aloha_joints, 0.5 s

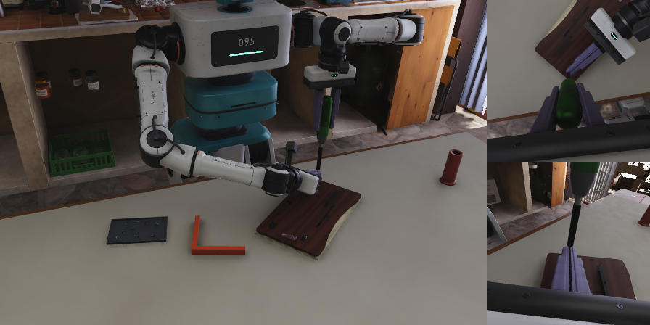R joints 55 16 -82 75 -53 59 -88, 344 142 54, -46 79 -41, 87 50 0, 1. L joints 99 45 -83 127 -77 96 76, 335 155 214, 0 0 -100, -11 -99 0, 32. Torso joints 330. Base. Camera 1269 -531 774, -77 37 -52, 42 91 2
[1.732, 0.793, -1.455, 2.218, -1.339, 1.684, 1.331, 0.25, 0.965, 0.278, -1.433, 1.315, -0.932, 1.023, -1.530, 0.01, 0.330, 0.000, 0.000, 0.000]

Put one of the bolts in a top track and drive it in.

[1.733, 0.791, -1.465, 2.217, -1.341, 1.677, 1.496, 0.00, 0.961, 0.277, -1.431, 1.311, -0.928, 1.025, -1.537, 0.00, 0.331, 0.000, 0.000, 0.000]
